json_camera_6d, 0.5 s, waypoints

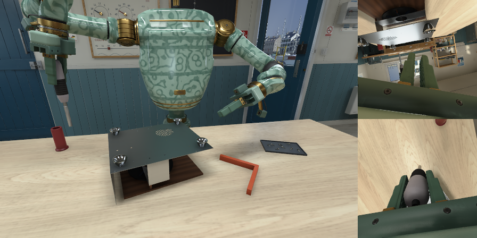R -357 -116 491, -19 92 35, 2 -35 94, 31. L 145 -21 549, -84 52 -17, 17 -4 -98, 10. Base. Camera 364, -1 -94 -35
{"right": {"position": [-0.357, -0.116, 0.491], "rotation": [-0.981, -0.187, -0.054, 0.016, -0.354, 0.935], "gripper": 0.031}, "left": {"position": [0.145, -0.021, 0.549], "rotation": [0.518, 0.853, 0.060, 0.174, -0.036, -0.984], "gripper": 0.010}, "base": [0.000, 0.000, 0.000]}

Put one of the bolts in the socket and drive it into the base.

{"right": {"position": [-0.356, -0.118, 0.490], "rotation": [-0.981, -0.187, -0.053, 0.017, -0.354, 0.935], "gripper": 0.021}, "left": {"position": [0.212, 0.007, 0.587], "rotation": [0.624, 0.566, 0.539, 0.409, 0.351, -0.842], "gripper": 0.010}, "base": [0.000, 0.000, 0.000]}
